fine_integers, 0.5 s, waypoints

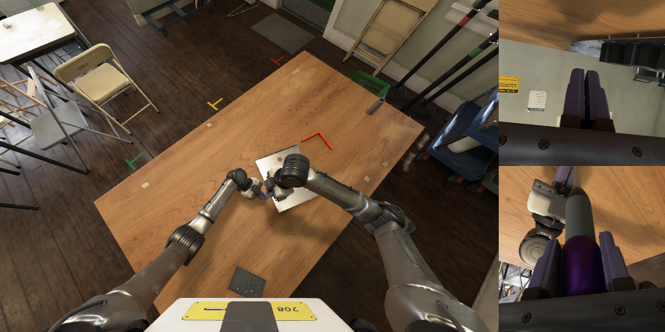R 361 -80 276, -7 27 -96, -98 -22 1, 36. L 369 -66 69, -42 -72 -55, 86 -50 0, 2. Base. Head 0 69. Camera 216 0 882, 36 0 -93, 0 -100 0
36085,-8044,27580,-23013,18475,3384,3599,36868,-6620,6933,20963,12038,-11235,167,0,0,0,19,12000

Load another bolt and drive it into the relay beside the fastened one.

36047,-7981,27574,-26402,14104,3822,139,36907,-6607,7016,20935,12025,-11261,33,0,0,0,27,12000
